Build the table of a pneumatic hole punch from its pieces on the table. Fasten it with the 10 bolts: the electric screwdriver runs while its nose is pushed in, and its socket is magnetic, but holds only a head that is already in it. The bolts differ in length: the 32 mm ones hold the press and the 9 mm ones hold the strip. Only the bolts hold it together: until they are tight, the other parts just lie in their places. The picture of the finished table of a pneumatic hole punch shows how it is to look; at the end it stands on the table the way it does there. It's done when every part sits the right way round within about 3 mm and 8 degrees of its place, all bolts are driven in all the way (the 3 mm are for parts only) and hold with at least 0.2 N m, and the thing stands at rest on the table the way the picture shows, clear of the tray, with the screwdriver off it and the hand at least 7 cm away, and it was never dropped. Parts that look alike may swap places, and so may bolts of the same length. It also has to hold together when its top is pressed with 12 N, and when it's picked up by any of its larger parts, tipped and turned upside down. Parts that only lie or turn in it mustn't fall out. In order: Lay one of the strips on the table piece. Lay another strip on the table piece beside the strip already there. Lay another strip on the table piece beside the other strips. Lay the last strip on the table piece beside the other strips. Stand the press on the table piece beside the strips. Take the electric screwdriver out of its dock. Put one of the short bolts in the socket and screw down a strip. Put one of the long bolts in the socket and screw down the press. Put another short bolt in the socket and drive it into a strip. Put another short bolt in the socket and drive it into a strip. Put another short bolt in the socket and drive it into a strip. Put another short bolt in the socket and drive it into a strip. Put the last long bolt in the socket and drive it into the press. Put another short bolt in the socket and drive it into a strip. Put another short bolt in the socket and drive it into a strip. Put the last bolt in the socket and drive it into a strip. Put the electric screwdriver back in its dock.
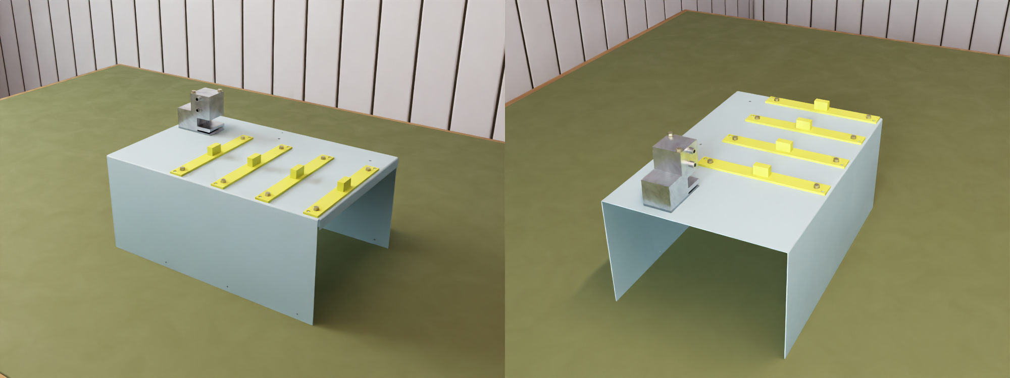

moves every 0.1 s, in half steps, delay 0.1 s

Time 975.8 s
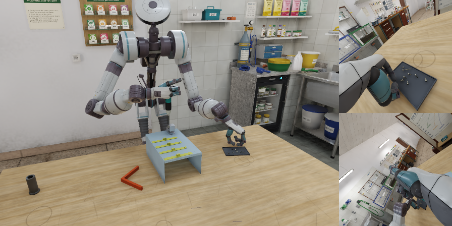C522 R515584571579501561561501421000t586617598i532553587m507553587e372634621 L605680572501599489407505536000t524455634i527428636m509446592e553652697

hold
hold
hold
hold
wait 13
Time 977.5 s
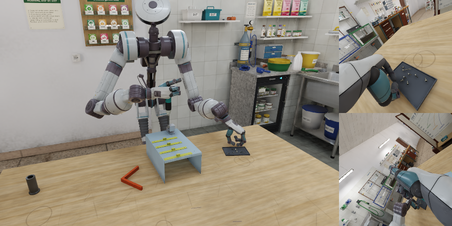C522 R515584571579501561561501421000t586617598i532553587m507553587e372634621 L605680572501599489407505536000t524455634i527428636m509446592e553652697

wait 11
R500506498 L498502498
R500504498 L498502494500498500500
R500502498 L499504490
R500498498 L501504486500496500500
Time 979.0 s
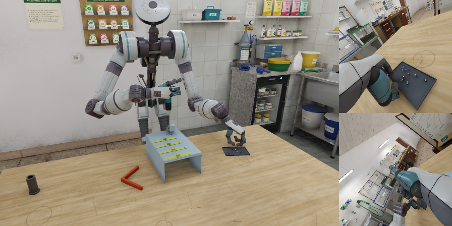C522 R515584571579501561561501421000t586617598i532553587m507553587e372634621 L605680571501599489407505535000t524455634i527428636m509446592e553652697

R500492498 L499508484500494500500
R500484500 L499508482500494500500
R500478500 L499508486
R500472502 L500508492500498498500
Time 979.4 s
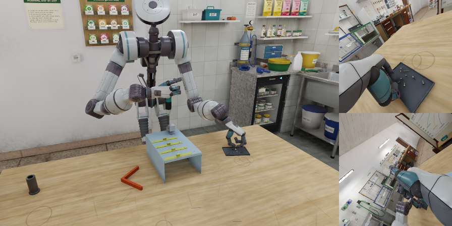C522 R515583571579499561561501421000t586617598i531553587m507553587e372634620 L605681568501599489405505532000t524455634i527428636m509446592e551652693

R500476502 L500510498500498500500
R500482502 L500508498500498500500
R498486500 L500504500
R498492500 L500504500
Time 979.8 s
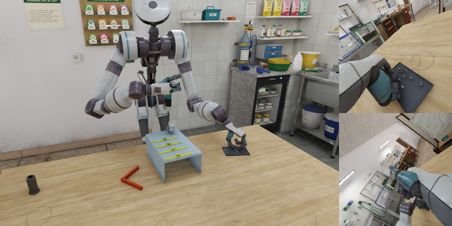C522 R515578571579499561561501421000t586617598i531553587m507553587e373632618 L605682567502599489405505531000t524455634i527428636m509446592e551652692

L500504502
hold
hold
hold
hold
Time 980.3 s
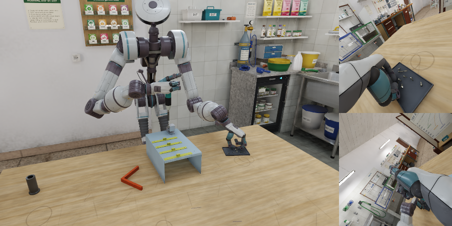C522 R515577571579499561561501421000t586617598i531553587m507553587e373632618 L605683567502599489405505531000t524455634i527428636m509446592e551652692

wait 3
L500502502
L500504500
L500504500
L500504500t500498500i500503500
Lt500495500i500505500
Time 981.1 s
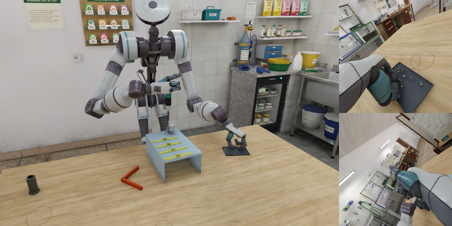C522 R515577571579499561561501421000t586617598i531553587m507553587e373632618 L605683567502599489405505531000t524455634i527428636m509446592e551652692

Li501506500
L500504500t500496500
Lt500499499i500502499
Lt501496497i501505497m500500497
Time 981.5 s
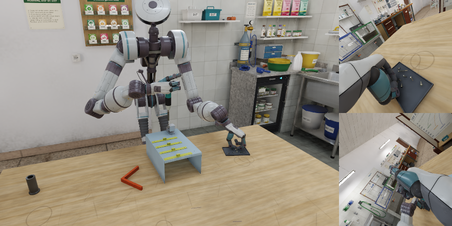C522 R515577571579499561561501421000t586617598i531553587m507553587e373632618 L605683567502599489405505531000t524451634i528434636m509446592e551652692

Lt501493496i501507496m500501496
L500502500m500500496
Lt501495498i501504498m500500496
Lt501497499i501503499m500500496
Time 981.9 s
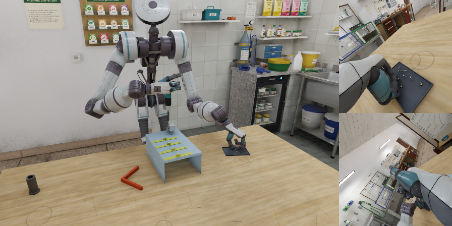C522 R515577571579499561561501421000t586617598i531553587m507553587e373632618 L605684567502599489405505531000t524450633i528435635m509447589e551652692

Lm500500497
Lm500499498
Lm500499500
hold
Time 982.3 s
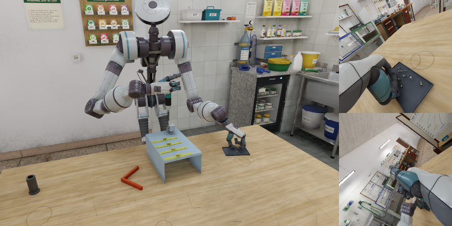C522 R515577571579499561561501421000t586617598i531553587m507553587e373632618 L605684567502599489405505531000t524450633i528435635m509445585e551652692

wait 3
Le410516467
hold
hold
Le508500504
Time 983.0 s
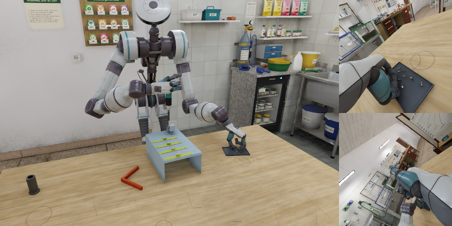C522 R515577571579499561561501421000t586617598i531553587m507553587e373632618 L605684567501599489405504531000t524450633i528435635m509445585e540654688

L502498500m500500498e520498507
L502494502m500500497e527496510
L500488500e528494508
L498488500m500500498e528494508
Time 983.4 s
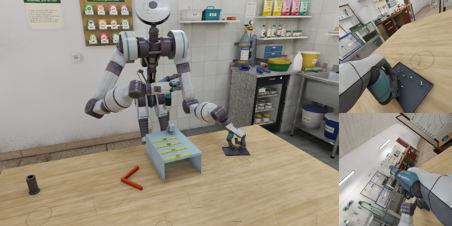C522 R515577571579499561561501421000t586617598i531553587m507553587e373632618 L606683567502599489405505531000t524450633i528435635m509445583e543654689

L500492502e528496508
L502496502
hold
hold
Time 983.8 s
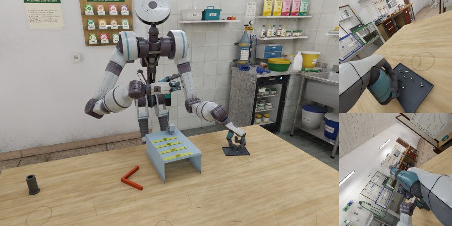C522 R515577571579499561561501421000t586617598i531553587m507553587e372632618 L605682567502599489405505531000t524450633i528435635m509445581e547653691

hold
hold
hold
hold
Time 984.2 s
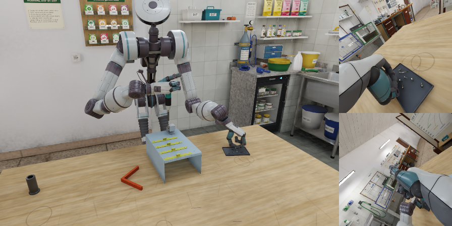C522 R515577571579499561561501421000t586617598i531553587m507553587e373632617 L605681567502599489405505531000t524450633i528435635m509445581e547653690

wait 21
R500498500 Le514496503
R502498500 L500498500e526494508
R506498498 L500492500e532492508
R512498499498498502500 L498488502e528494506
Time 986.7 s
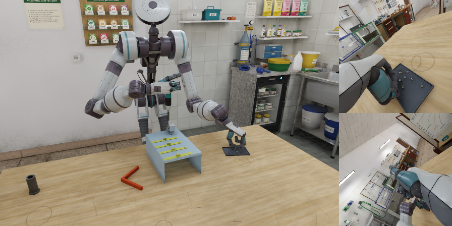C522 R515577571579499561561501421000t586617598i531553587m507553587e373632617 L605681567502599489405505530000t524450633i528435635m509445581e550652691

R520498497498496502500 L500478500
R528500496 L500470498500502504500
R537500492500496502500 L498460496498504508500
R541500490500494502500 L496454496493508512500i500502499
